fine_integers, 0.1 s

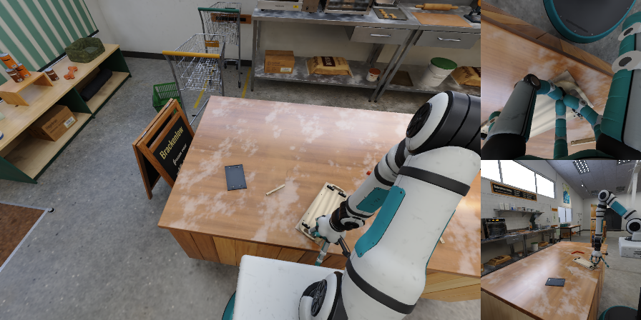R 357 -86 28, 6 9 -99, 50 86 10, 6, tips 0 -10 133, 113 -37 129, 7 10 132, -7 9 133, -113 -36 129. Base. Camera 17 197 900, 61 9 -78, 15 -99 0
35706,-8620,2786,8095,29996,1551,603,0,-1006,13258,11279,-3665,12898,722,963,13247,-651,881,13305,-11260,-3649,12912,0,0,0

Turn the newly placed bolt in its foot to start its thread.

35713,-8625,2784,8095,29997,1549,0,0,-764,13213,11298,-3699,12884,531,745,13221,-401,574,13283,-11286,-3661,12886,-4,-22,0
